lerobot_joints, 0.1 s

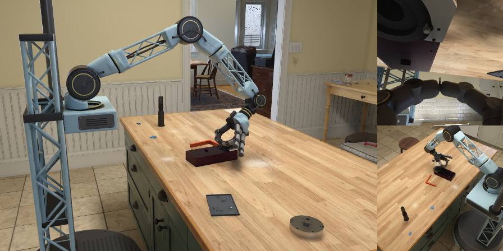R joints 2 61 -6 80 -13 88 72, 635 -139 856, -74 -22 -63, 29 -96 0, 0, tips 0 -13 158, 30 112 167, 0 10 160, -30 113 166. Torso joints 507. Camera -14 -1526 1362, 32 91 -26, 94 -33 0
{"j1.pos": 1.8, "j2.pos": 60.5, "j3.pos": -6.3, "j4.pos": 79.7, "j5.pos": -12.8, "j6.pos": 87.7, "j7.pos": 72.3, "grip.pos": 0, "thumb_x.pos": 0.0, "thumb_y.pos": -12.9, "thumb_z.pos": 157.9, "index_x.pos": 30.3, "index_y.pos": 112.1, "index_z.pos": 167.3, "middle_x.pos": 0.0, "middle_y.pos": 9.7, "middle_z.pos": 160.4, "ring_x.pos": -30.3, "ring_y.pos": 112.6, "ring_z.pos": 166.3, "t1.pos": 506.6}

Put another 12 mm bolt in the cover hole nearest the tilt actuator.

{"j1.pos": 0.7, "j2.pos": 66.6, "j3.pos": -6.6, "j4.pos": 71.8, "j5.pos": -12.9, "j6.pos": 98.4, "j7.pos": 72.9, "grip.pos": 0, "thumb_x.pos": 0.0, "thumb_y.pos": -11.6, "thumb_z.pos": 156.9, "index_x.pos": 30.3, "index_y.pos": 117.6, "index_z.pos": 162.3, "middle_x.pos": 0.0, "middle_y.pos": 7.5, "middle_z.pos": 159.0, "ring_x.pos": -30.3, "ring_y.pos": 113.1, "ring_z.pos": 165.9, "t1.pos": 508.2}
